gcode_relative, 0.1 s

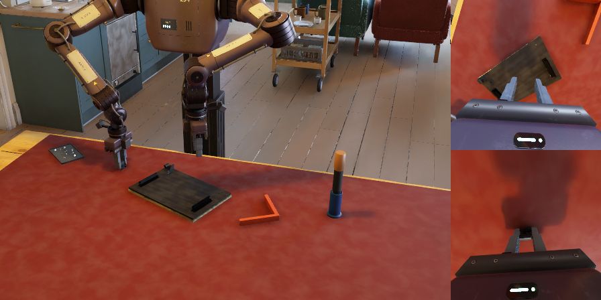R 332 -180 18, 0 1 -100, -99 17 0, 24. L 426 172 177, 0 0 -100, 86 51 0, 38. Base. Camera 1922 746 1007, -85 -27 -46, -30 95 -1

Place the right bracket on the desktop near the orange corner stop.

T1 G91 G1 X0.1 Y0.3 Z3.2 A0.0 B0.0 C0.0 S0.2
T2 G91 G1 X0.1 Y-1.7 Z-1.0 A-1.2 B-0.1 C0.7 S42.0
